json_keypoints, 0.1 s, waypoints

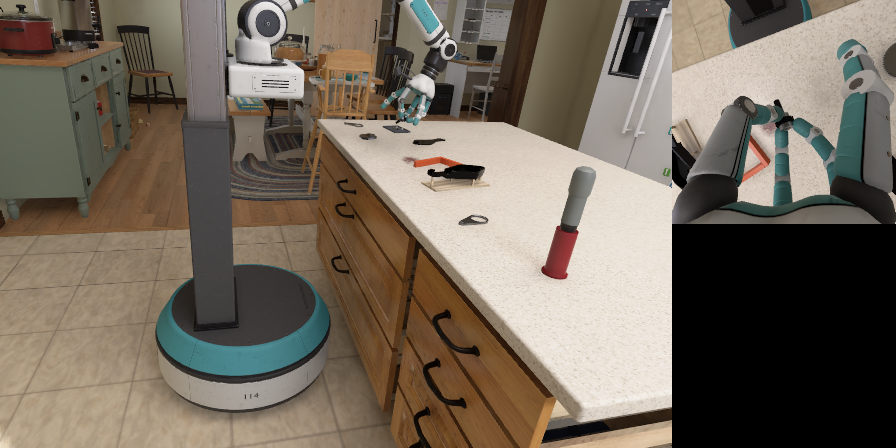R 554 100 894, -45 -4 -89, 84 33 -44, 18, tips 0 -15 143, 89 -29 145, 13 13 143, -13 12 144, -89 -29 145. Base. Camera -51 -1357 1184, 23 88 -41, 97 -23 6
{"arm": {"points": [607.5, 105.0, 1001.4, 537.9, 93.9, 902.5, 569.6, 106.3, 886.0], "thumb": [0.0, -15.2, 143.2], "index": [89.3, -29.2, 144.9], "middle": [12.7, 13.0, 143.3], "ring": [-12.7, 11.9, 143.7], "little": [-89.3, -29.2, 144.9]}, "base": [0.0, 0.0, 0.000]}

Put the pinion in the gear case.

{"arm": {"points": [611.9, 24.3, 1004.0, 563.1, 50.5, 896.9, 584.5, 58.1, 891.6], "thumb": [0.0, -11.6, 140.7], "index": [89.3, -29.3, 144.8], "middle": [6.9, 9.1, 140.4], "ring": [-5.6, 8.2, 139.8], "little": [-89.3, -29.3, 144.8]}, "base": [-0.3, -0.4, 0.001]}
